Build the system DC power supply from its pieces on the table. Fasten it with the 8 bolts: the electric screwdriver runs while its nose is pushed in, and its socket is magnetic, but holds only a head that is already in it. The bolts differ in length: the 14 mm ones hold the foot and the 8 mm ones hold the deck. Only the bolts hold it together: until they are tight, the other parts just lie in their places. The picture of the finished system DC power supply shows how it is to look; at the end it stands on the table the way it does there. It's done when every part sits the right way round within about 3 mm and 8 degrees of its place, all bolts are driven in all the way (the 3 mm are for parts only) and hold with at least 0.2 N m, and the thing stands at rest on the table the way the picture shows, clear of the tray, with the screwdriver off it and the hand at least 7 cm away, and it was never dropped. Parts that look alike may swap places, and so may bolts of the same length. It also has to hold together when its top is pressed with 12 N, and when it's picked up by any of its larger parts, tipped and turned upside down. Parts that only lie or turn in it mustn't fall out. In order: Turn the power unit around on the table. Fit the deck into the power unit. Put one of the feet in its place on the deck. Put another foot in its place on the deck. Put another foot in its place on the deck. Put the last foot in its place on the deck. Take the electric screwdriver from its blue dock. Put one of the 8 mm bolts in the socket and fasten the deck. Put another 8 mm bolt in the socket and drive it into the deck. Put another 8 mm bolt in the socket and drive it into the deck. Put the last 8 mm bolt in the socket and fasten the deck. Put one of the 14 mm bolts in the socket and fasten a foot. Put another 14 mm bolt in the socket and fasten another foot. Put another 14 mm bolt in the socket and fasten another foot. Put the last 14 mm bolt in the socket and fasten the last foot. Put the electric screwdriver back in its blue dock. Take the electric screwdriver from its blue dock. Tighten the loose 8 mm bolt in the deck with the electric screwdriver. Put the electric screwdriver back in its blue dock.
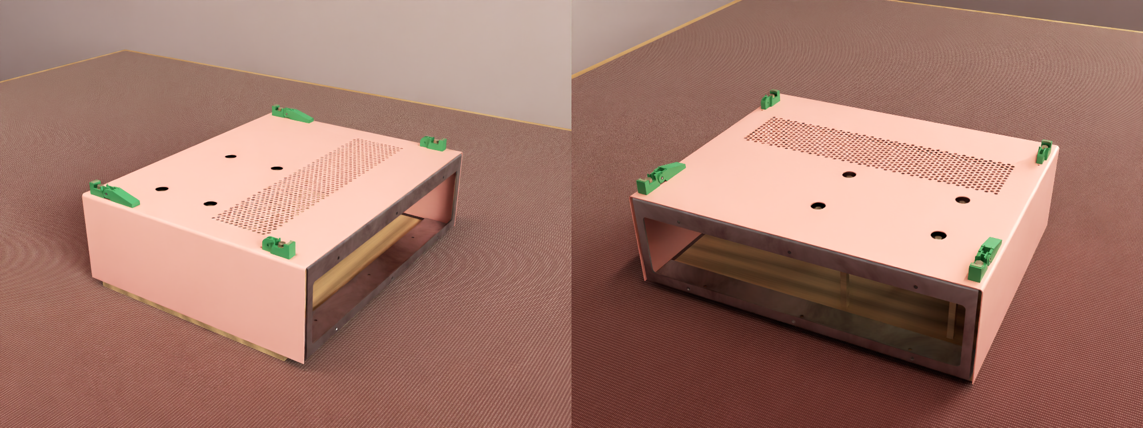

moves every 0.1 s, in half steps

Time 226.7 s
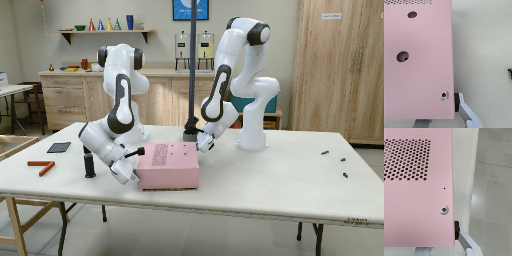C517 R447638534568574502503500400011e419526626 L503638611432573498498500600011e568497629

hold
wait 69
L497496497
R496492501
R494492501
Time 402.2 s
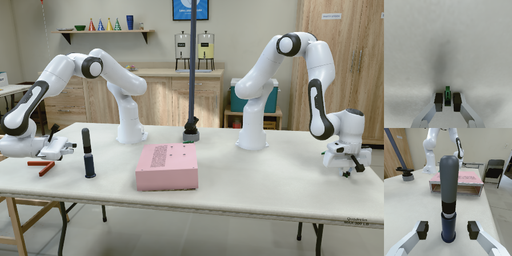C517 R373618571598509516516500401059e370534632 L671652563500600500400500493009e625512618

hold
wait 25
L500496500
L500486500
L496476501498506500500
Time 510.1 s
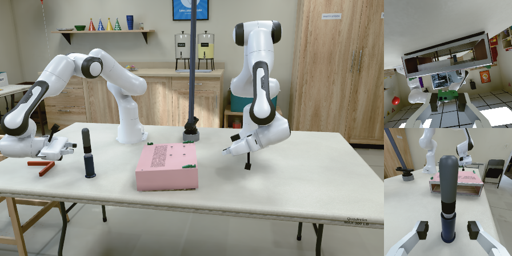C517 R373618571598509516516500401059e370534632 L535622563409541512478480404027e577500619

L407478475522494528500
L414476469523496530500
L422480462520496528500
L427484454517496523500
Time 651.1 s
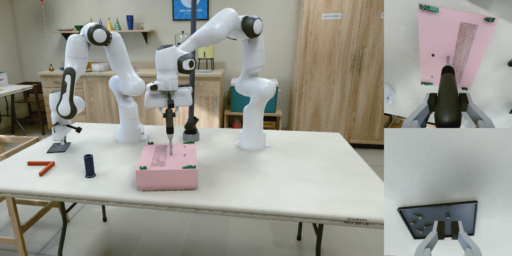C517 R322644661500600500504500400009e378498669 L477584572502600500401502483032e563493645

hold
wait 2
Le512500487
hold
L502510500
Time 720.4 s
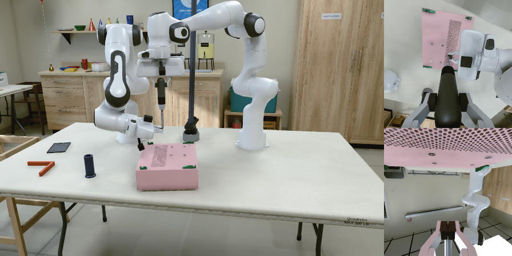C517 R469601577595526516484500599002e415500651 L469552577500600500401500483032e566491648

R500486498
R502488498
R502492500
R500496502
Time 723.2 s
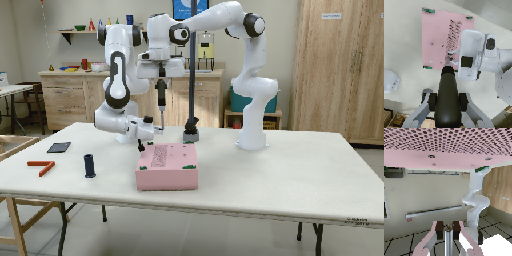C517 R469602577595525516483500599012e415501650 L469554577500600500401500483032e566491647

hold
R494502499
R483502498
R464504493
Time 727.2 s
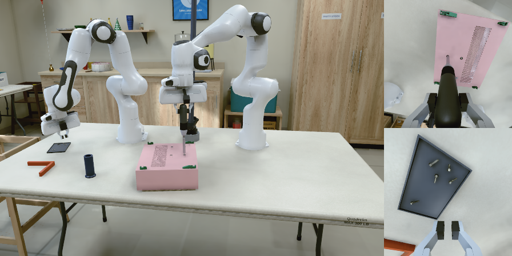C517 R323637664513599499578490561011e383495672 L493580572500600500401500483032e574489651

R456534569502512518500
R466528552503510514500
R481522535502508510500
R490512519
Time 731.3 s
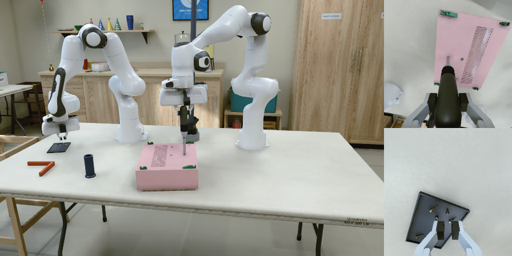C517 R314645678500600500584500554011e374500669 L493582572501600500401501483032e573489651

hold
hold
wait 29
L500498500
L498496500
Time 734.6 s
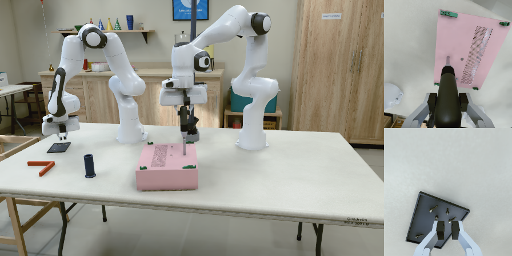C517 R314644678500600500584500554011e374500669 L493582572500600500401500483032e573489651

L498494500
L498496500
hold
L500502500
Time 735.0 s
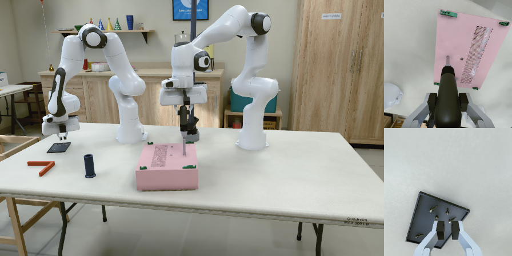C517 R314645678500600500584500554011e374500669 L493581572500600500401500483032e573489651

L500502500
L500502500
hold
hold
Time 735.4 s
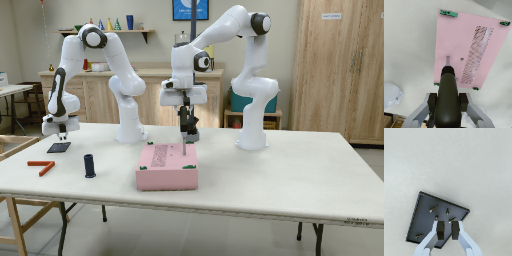C517 R314645678500600500584500554011e374500669 L493582572501600500401501483032e573489650

L498500500
hold
hold
hold
hold
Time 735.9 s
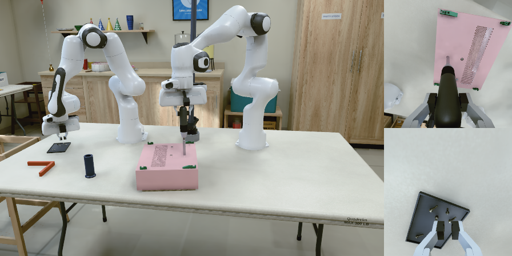C517 R314645678500600500584500554011e374500669 L492582572501600500401501483032e573489650

hold
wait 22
L500502500
L500506500
L500510500
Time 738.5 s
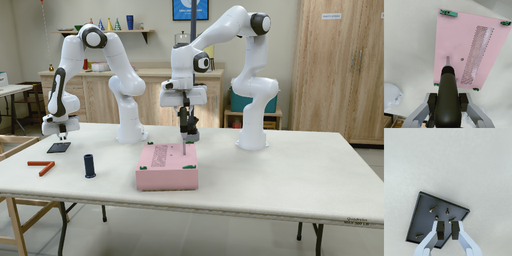C517 R314644678500600500584500554011e374500669 L493583572501600500401501483032e573489650

L500512500
hold
L500508500
hold
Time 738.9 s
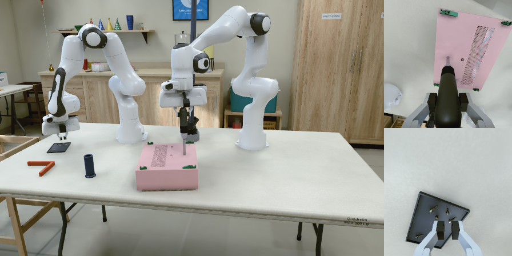C517 R314644678500600500584500554011e374500669 L493583572501600500401501483032e572489650

L500510500
hold
hold
hold
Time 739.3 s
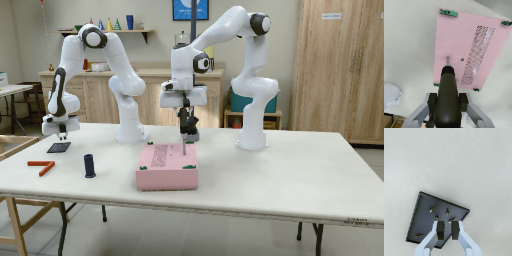C517 R314644678500600500584500554011e374500669 L492584572501600500401501483032e572489650

hold
L500510500
hold
L500510502
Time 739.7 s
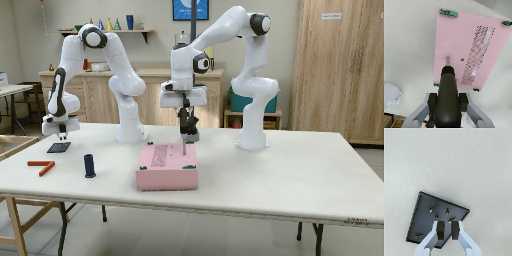C517 R314645678500600500584500554011e374500669 L492584572501600500401501483032e572489649

L500510502
hold
L500510500
hold
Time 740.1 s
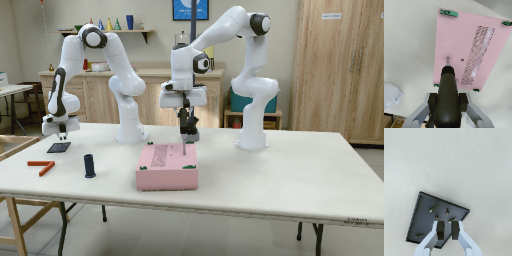C517 R314645678500600500584500554011e374500669 L492584572501600500401501483032e572489650

hold
hold
hold
hold
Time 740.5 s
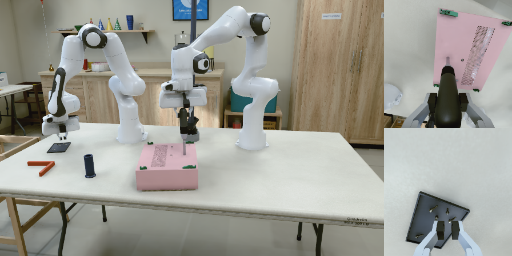C517 R314644678500600500584500554011e374500669 L492584572501600500401501483032e572489650

L500510502
hold
hold
hold
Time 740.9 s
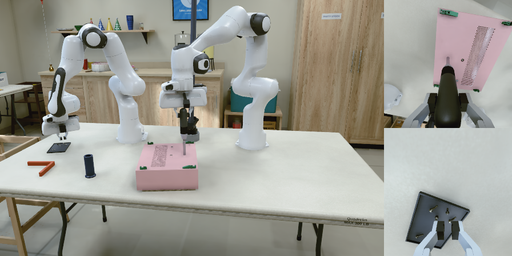C517 R314645678500600500584500554011e374500669 L493584572501600500401501483032e572489650

L500510500
hold
L500512502
L500510502
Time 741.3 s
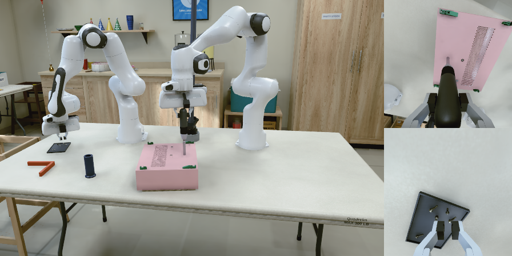C517 R314645678500600500584500554011e374500669 L493585572501600500401501483032e572489649

hold
hold
hold
hold
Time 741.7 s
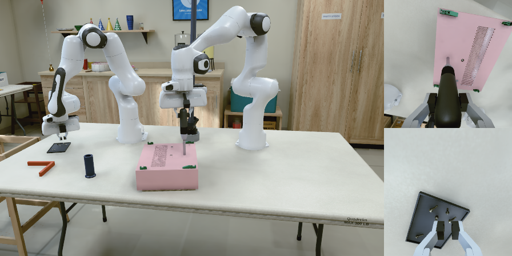C517 R314644678500600500584500554011e374500669 L493584572501600500401501483032e572489650

L498512500
hold
hold
L500510502
hold
L500512502
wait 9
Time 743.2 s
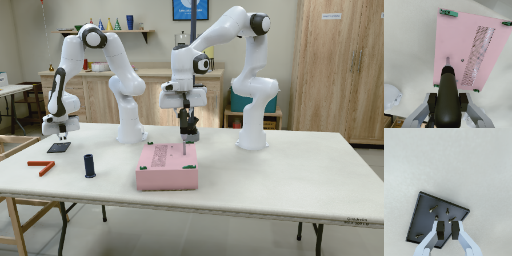C517 R314644678500600500584500554011e374500669 L493585572501600500401501483032e572489649

hold
hold
hold
hold
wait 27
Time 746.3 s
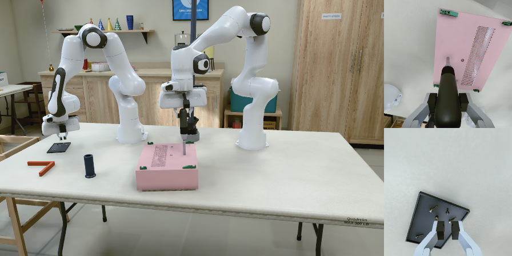C517 R314644678500600500584500554011e374500669 L493585572501600500401501483032e572489649

hold
hold
hold
hold
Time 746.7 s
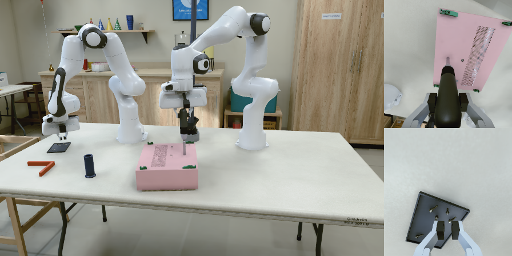C517 R314644678500600500584500554011e374500669 L493585572501600500401501483032e572489649

hold
hold
hold
hold
hold
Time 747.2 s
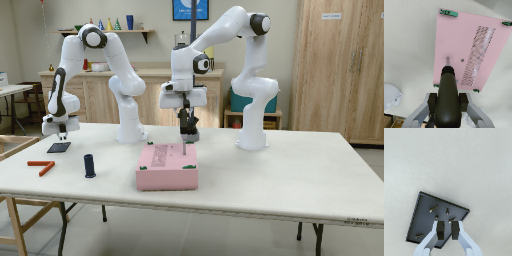C517 R314644678500600500584500554011e374500669 L493585572501600500401501483032e572489649

hold
hold
hold
hold
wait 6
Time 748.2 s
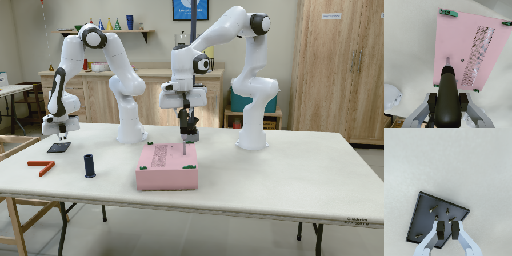C517 R314644678500600500584500554011e374500669 L492585572501600500401501483032e572489649

hold
hold
hold
hold
hold
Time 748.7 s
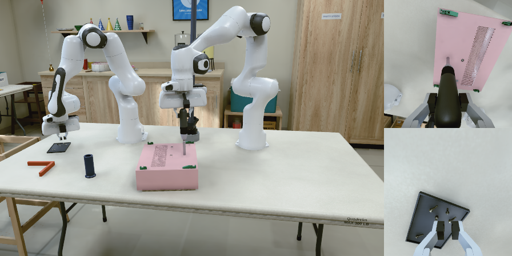C517 R314644678500600500584500554011e374500669 L492585572501600500401501483032e572489649

hold
hold
hold
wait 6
R500504500500502500500 L500510502
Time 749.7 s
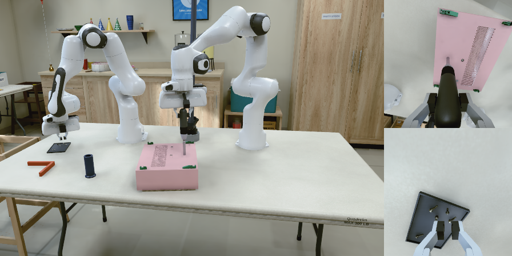C517 R314645678500600500585500553011e374500669 L493585572501600500401501483032e572489649

R500514498500506500500 L500502500
R500522498500506500500 L500492500
R500526498500504500500 L500486500
R500522500 L498476502
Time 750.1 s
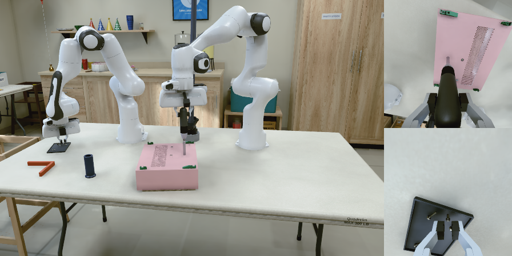C517 R314649678500600500586500550011e370503666 L493583572501600500401501483032e573489650

R500512500500502500500 L490458502
R500504500 L477444505
R500504500 L459442511
L440434515498500498500
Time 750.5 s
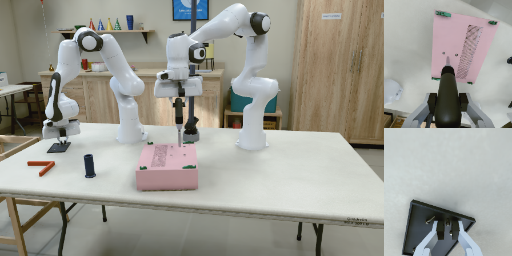C517 R314650678500600500587500550011e368504666 L488573573500600500401500483032e573489651

R500504500 L432430517
R500504500 L434432514
L442440515
L453452512498500500500
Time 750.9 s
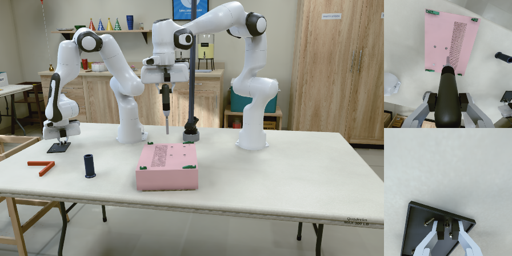C517 R314651678500600500587500550011e368505666 L474559576501600498401501483032e569490649

L469468507
L480482504
L492492502
hold
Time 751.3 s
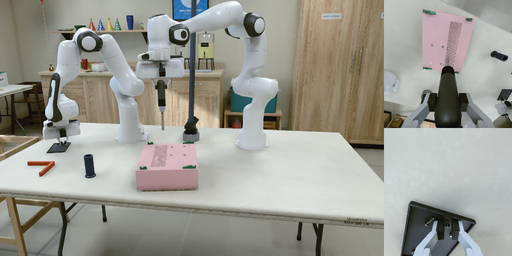C517 R314651678500600500587500550011e368505666 L469555577501600498402501483032e567491648

L500498500
hold
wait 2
R500500500500500500489
hold
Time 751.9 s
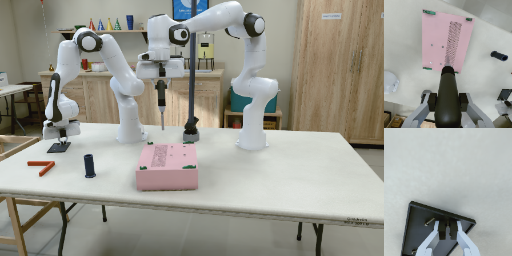C517 R314651678500600500587500550006e368505666 L469555577501600498402501483032e567491648

hold
hold
R500498500
R500492498
R499490496
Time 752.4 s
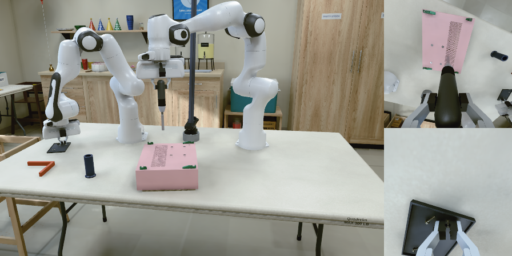C517 R314650678500600500587500550006e368504666 L469555577501600498402501483032e567491648

R497490495
R494492489
R490496480
R486498474
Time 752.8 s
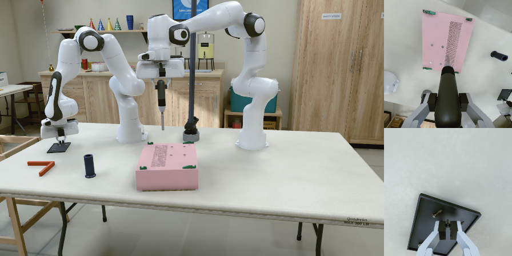C517 R312649675500600500587500550006e370503665 L469555577501600497402501483032e567491648

R486498474
R486498474
R486500474
R487500476
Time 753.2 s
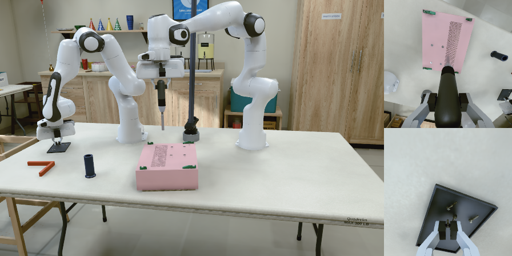C517 R309649669500600500587500550006e370505662 L469555577501600497402501483032e567491648

R490502480
R493506485
R496508491
R500508500
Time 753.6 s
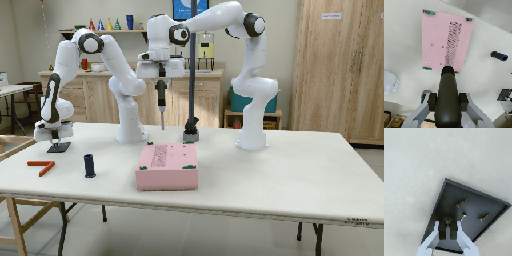C517 R308650666500600500587500550006e370506660 L469555577501600497402501483032e567491648

R500506502
R500504500500500500515
R500502500500500500505
R500500500
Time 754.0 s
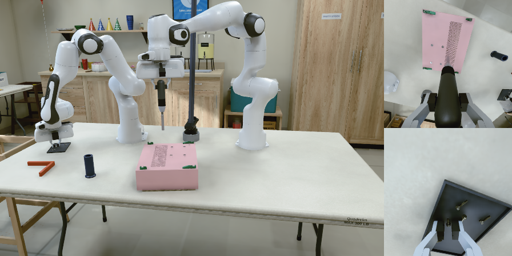C517 R308651667500600500587500550011e369507660 L469555577501600498402501483032e567491648

hold
R500496500
R500492500
R498486500
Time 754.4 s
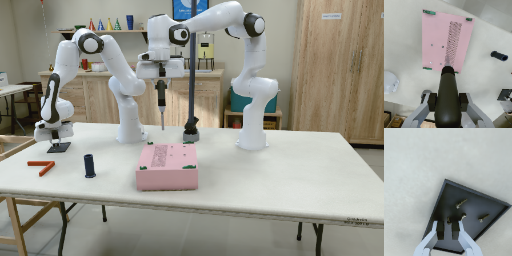C517 R308650667500600500587500550011e370506660 L469555577501600498402501483032e567491648

R495484507500500500503
R494486511
R494488511
R496492509500500500496
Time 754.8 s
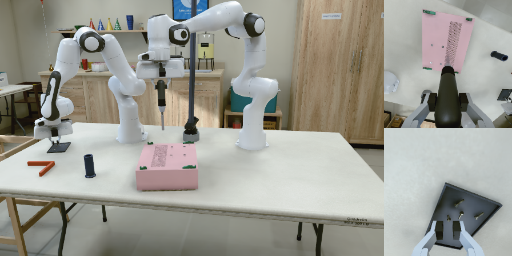C517 R307647669500600500587500550014e371504662 L469555577501600498402501483032e567491648

hold
hold
hold
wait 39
R500500500500498500500
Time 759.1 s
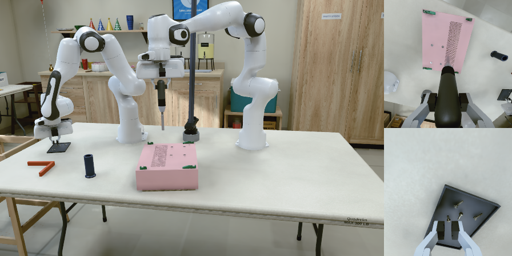C517 R307647669500600500587500550010e371504662 L469555577501600498402501483032e567491648

R500502500500494500503
R500506500500490500500
R500508500500486500500
R500512502500486500496
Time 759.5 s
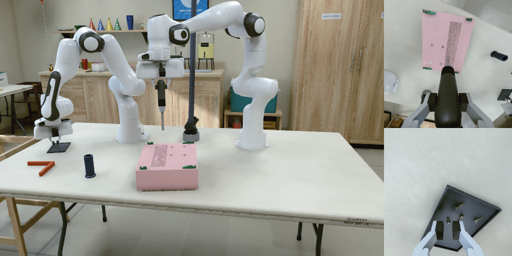C517 R307648669500600500583500556013e370505662 L469555577501600498402501483032e567491648

R500516502500492500500
R500514500
R500508500
R500504500
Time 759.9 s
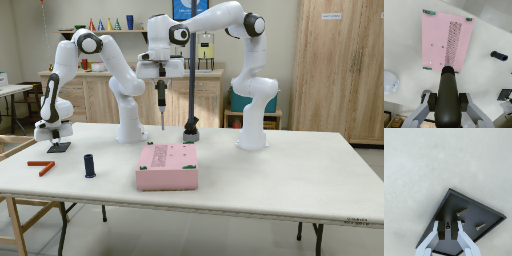C517 R307650669500600500581500559008e368506662 L469555577501600497402501483032e567491648

R498504500
R498504500
R500504500
hold
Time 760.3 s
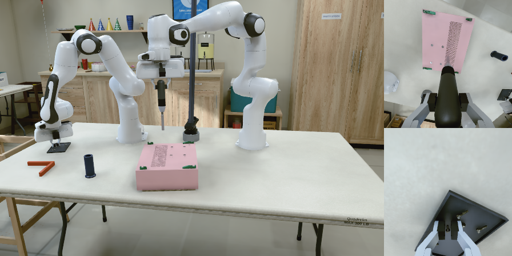C517 R307651669500600500581500559008e367507662 L469555577501600498402501483032e567491648

hold
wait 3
R500500500500498500492
hold
hold
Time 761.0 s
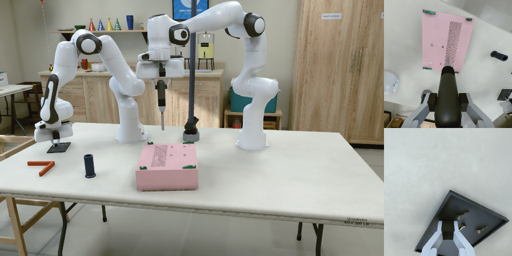C517 R307651669500600500581500559000e367507662 L469555577501600498402501483032e567491648

hold
hold
hold
hold
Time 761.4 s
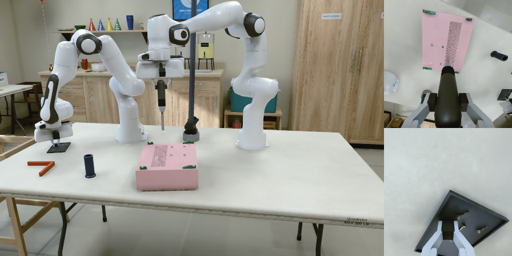C517 R307651669500600500581500559000e367507662 L469555577501600498402501483032e567491648

hold
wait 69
R500494500
R500484500
R500474498500496500500
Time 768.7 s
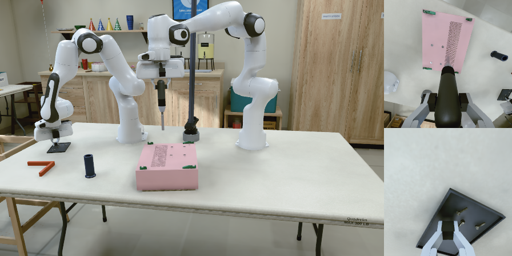C517 R306649669500600500580500560000e368506662 L469555577501600498402501483032e567491648

R502470498500486500500
R503474495500476500514
R503482493500468500506
R503490493500464500500
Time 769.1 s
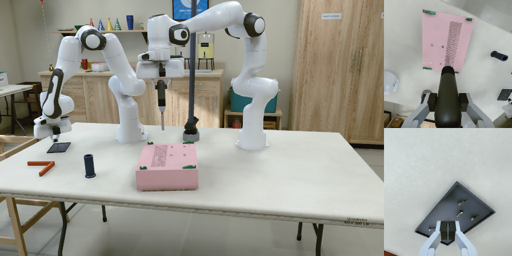C517 R307644668500600500567500574006e373502665 L469555577501600498402501483032e567491648

R505492493500462500500
R505492493500464500505
R503494493500464500500
R503498493500464500500
